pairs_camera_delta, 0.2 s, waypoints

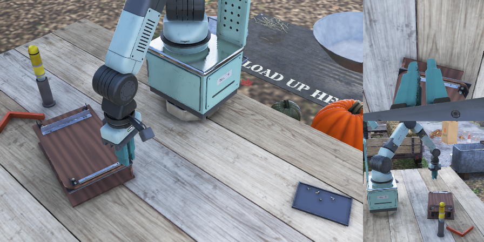R -138 90 962, 1 75 66, -52 57 -64, 13. Camera 871, -1 -75 -66

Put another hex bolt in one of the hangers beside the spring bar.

position x=+45 y=+0 z=-5 rotation rx=-0.2 ry=-15.1 rz=-13.1
